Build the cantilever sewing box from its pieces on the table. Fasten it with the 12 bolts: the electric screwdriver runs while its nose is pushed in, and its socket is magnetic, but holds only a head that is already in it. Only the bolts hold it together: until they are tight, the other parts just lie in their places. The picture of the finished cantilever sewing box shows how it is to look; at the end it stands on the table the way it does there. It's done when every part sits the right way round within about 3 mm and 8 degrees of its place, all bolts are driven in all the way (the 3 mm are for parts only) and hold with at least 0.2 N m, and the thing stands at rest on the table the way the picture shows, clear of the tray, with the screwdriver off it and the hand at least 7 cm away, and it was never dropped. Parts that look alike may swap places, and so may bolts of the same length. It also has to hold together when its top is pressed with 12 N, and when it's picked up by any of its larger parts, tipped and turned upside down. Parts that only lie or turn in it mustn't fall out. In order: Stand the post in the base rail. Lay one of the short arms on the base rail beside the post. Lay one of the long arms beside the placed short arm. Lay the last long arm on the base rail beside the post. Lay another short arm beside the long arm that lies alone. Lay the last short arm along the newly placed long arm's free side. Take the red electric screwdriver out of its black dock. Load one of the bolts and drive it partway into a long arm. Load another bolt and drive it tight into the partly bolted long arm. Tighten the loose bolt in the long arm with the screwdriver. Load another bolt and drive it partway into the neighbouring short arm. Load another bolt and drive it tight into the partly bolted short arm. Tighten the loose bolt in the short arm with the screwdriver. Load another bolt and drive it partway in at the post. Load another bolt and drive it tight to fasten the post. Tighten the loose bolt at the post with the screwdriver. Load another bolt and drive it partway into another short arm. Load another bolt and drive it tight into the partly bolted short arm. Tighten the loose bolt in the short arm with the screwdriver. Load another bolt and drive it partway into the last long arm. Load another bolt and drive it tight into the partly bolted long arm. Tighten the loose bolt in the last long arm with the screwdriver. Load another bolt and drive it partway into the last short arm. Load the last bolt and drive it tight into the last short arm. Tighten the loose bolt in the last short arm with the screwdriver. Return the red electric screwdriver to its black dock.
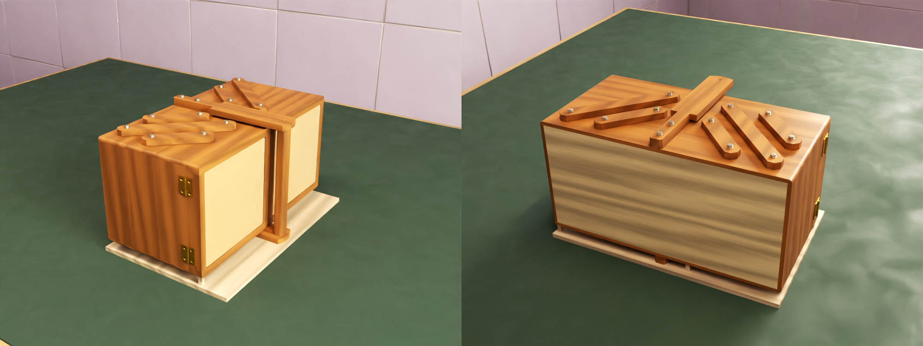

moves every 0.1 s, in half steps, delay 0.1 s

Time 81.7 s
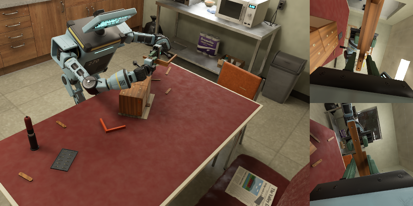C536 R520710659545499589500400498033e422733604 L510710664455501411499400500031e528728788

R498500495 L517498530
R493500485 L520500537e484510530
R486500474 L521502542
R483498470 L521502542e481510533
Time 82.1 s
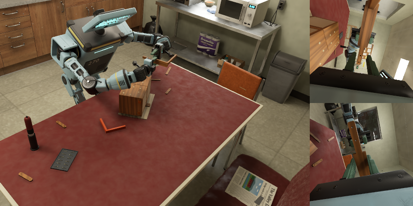C536 R520710658545499589500400498033e421733604 L513710671455501411499400500031e525729793

R482500468 L523502547e479512533
R482502463 L525504552500500500515e476510536
R479502458 L527518547502504484500e481516521
R476498450 L528540534505510457500
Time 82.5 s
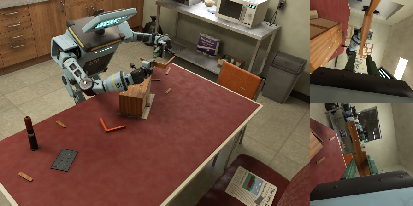C536 R516710651545499589500400498033e417734601 L518710681455501411499400500031e520731801

R480514456481500506500 L521566512511516438500
R488534470449498515500 L512582490512522428500
R494552487428496520500 L512590481516528425500
R497568497422494524500 L518592481520530424500
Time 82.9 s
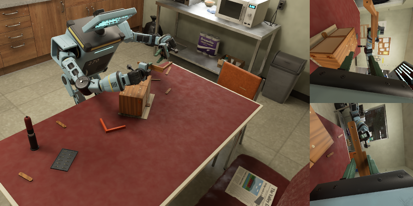C536 R512712642545510589503400509033e414727596 L523721685451522416464407496046e521734798

R499574504422494526500 L526594486523534427500
R500570506422492526500e537414527 L533596497526536431500
R498566510422488526500 L540596507530538432500
R496564511421486528500 L546592513535542436500
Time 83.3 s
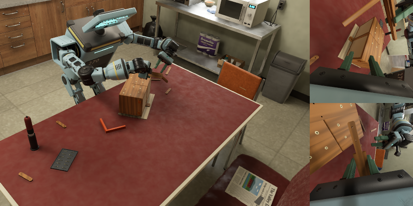C536 R511729642531571564519430568033e420709599 L528744682457565437416446502046e527736784

R489564511425486529500 L555590519540544440500e520488448
R480554507431486530500e549452568 L564584524541544443500
R470540506446490524500 L567582532542542450500e512490457
R463520507466494515500e510478519 L565580537544538457500
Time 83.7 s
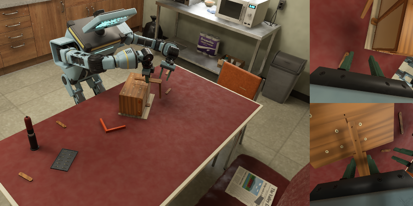C536 R509743644508598516520482596033e431696612 L541764686479593471404485523046e531735773

R464510506485496507500 L553576531534528468500
R466518504 L532584518522518481500
R478506502 L518568509512508490500
L503548503
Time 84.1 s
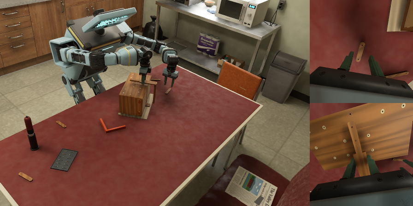C536 R501747645500600500518500598033e431694613 L552782692499600499410499543046e531735767

L497526503
L497510501
hold
hold
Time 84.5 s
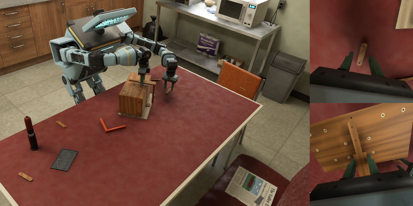C536 R500747645500600500518500598033e431694612 L552788693501600501410500543046e530737766

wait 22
R496502500
R493506502
R493506502
R493506502
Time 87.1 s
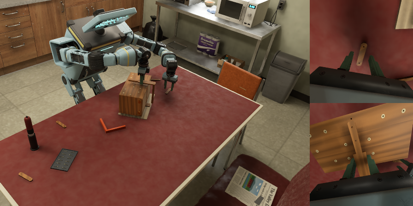C536 R499747645500600500518500598033e430694611 L552788693500600501410500543046e530737766

R491508501
R490508498
R490506498
R491504501
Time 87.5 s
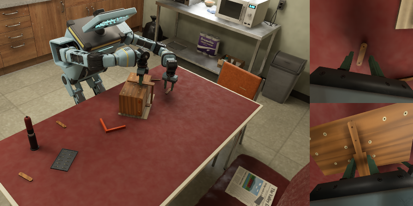C536 R497749645500600500518500598033e429695610 L552788693500600501410500543046e530737766

R491504501
R491504501
R491504501
R492506499
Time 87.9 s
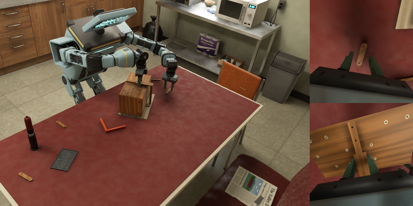C536 R495750646500600500518500598033e428695608 L552788693500600501410500543046e530737766

R494508500
R498510499
R500510500
R499510502
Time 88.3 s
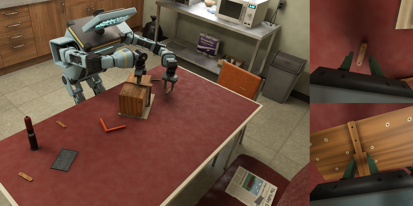C536 R494752646500600500518500598033e427696607 L552788693500600501410500543046e530737766

R499510502
R500500500
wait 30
R499500502
R499500504500502500500
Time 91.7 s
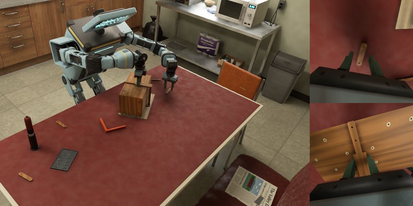C536 R494753646500600500518500598033e427696607 L552788693500600501410500543046e530737766

hold
R499500502
hold
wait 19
R500500500500500500514
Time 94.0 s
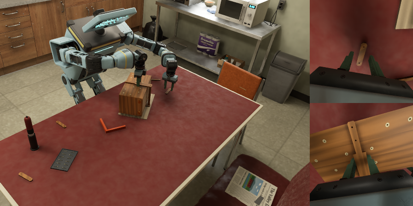C536 R494753646500600500519500598033e427696607 L552788693500600501410500543046e530737766

R500500500500500500505
hold
hold
hold
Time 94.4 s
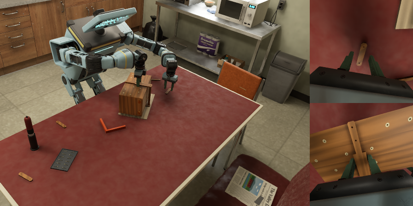C536 R494753646500600500519500598038e427696607 L552788693500600501410500543046e530737766

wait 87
L500500500500500500489
L498504499
L496508499
L497510497
L499508497
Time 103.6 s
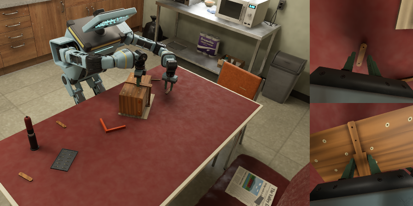C536 R494753646500600500519500598038e427696607 L552789693500600501410500543035e530738766

L499508497500502500500
L499510497
L497510497
L497510497
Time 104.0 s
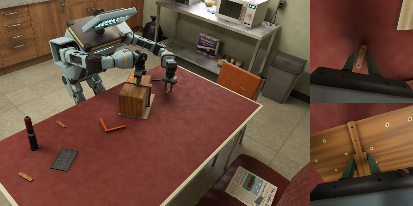C536 R494753646500600500519500598038e427696607 L552791692501600501410500544035e530739766

L498510499
L500512500
L500512500
L500510500
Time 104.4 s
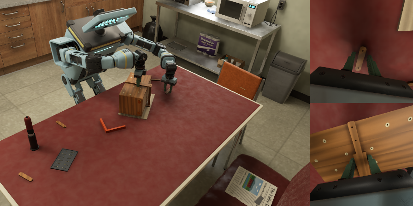C536 R494753646500600500519500598038e427696607 L551793692501600501410500544035e530740766

L502510501
L503510499
L500500500
hold
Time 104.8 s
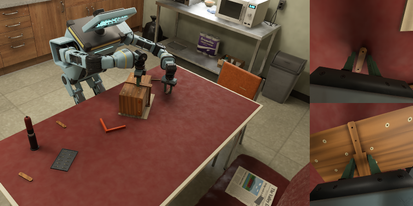C536 R494752646500600500519500598038e427696607 L551795692500600501410500544035e529740765

hold
hold
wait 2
L500500500500500500465
hold
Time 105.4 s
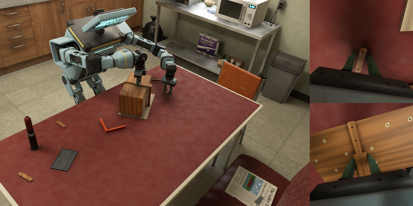C536 R494753646500600500519500598038e427696607 L551795692500600501410500544035e529740765

hold
hold
hold
hold
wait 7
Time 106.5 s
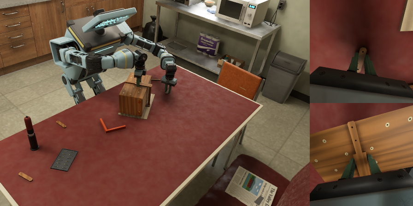C536 R494753646500600500519500598038e427696607 L551795692501600501410500544018e529740765

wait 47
R500490500 L500490500
R500476500500498500497 L499478502
R502470501502488494507 L498460499495496507500
R505472504507472488500 L494448493491492514500
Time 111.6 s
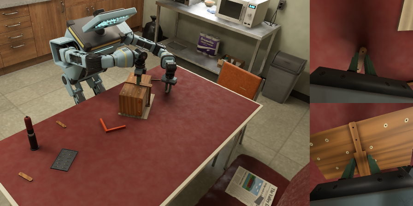C536 R494749646501600500517499599035e427695608 L551792692500600500410500544018e530739766

R512474509511454476500 L484432481485482529500
R519478512512438468500 L472420466477474545500
R521480512510432463500e471518470 L466412455472468556500
R521482512507432460500 L461410449475468561500
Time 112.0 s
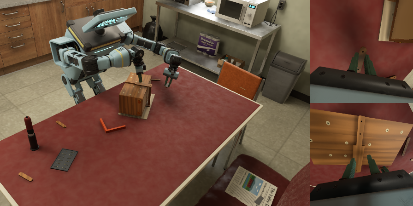C536 R497744648517598511478493597035e423697603 L547776687476596484407481530018e531737766

R521482512502432456500 L458410448478470564500
R521486512498436454500 L455418449481472568500
R523480513493438450500 L457416445483472573500
R523482513489438449500e475528480 L456416441486476576500
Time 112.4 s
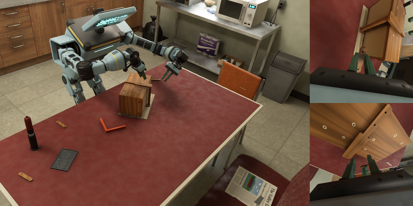C536 R501740651537590524437505578035e416703597 L539759677444575464417447517018e530737761

R524482511486442448500 L455420443488480577500e492530469
R524482511484446445500 L454426446490484577500
R523482513481448444500 L459434450492490578500
R522484510477452442500 L465444452492494578500
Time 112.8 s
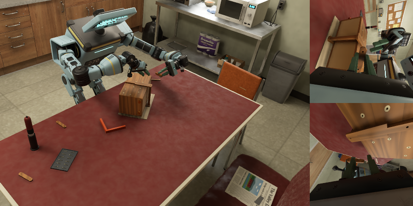C536 R507736654558572539419546537035e411710593 L528739663419524447464408514018e528743753

R521484508474456439500e478536490 L471460459493498576500
R518484509473460436500 L478478468493502570500e458564465
R515486510471466440500 L486496480495504554500e455562466
R514488508472472444500 L493508491497504535500e459550472
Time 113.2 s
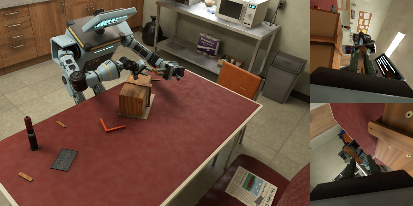C536 R511732656572550548443582500035e407718591 L522731655419476447517403518018e521755746

R511490506478480455500 L497508497498502516500
R505496504486488469500 L498504499500500506500
R501498503493494485500
R500500500 L500502500
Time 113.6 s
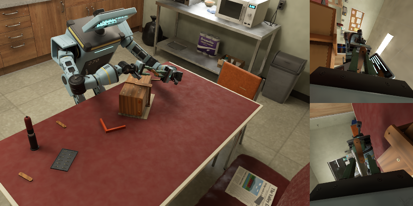C536 R513731657578535552469593482035e404724590 L522732655422466448528406519018e516762742

hold
hold
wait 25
R503502503
R511504506
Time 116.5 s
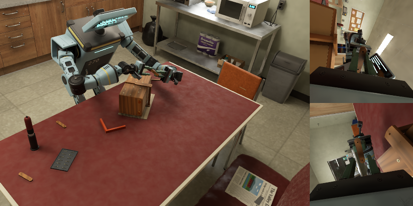C536 R513731657578535552471594481035e404725590 L522732655422466448528406519018e516762742

R517508511
R523508513500498500500
R523508513
R520506510
